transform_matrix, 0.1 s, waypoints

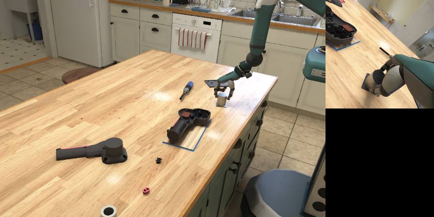R 471 167 48, -2 10 -99, 98 20 0, 27, tips 15 18 124, 15 78 126, 6 43 74. Base. Camera 85 1429 653, 44 -76 -47, -85 -52 4
matrix: -0.197 0.980 -0.019 0.471 0.975 0.198 0.104 0.167 0.106 0.002 -0.994 0.048; gripper: 0.027; thumb: 0.015 0.018 0.124; index: 0.015 0.078 0.126; middle: 0.006 0.043 0.074
base: 0.000 0.000 0.000

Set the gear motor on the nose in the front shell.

matrix: -0.179 0.984 -0.017 0.470 0.978 0.180 0.108 0.167 0.110 0.003 -0.994 0.048; gripper: 0.024; thumb: 0.015 0.022 0.124
base: 0.000 0.000 -0.001
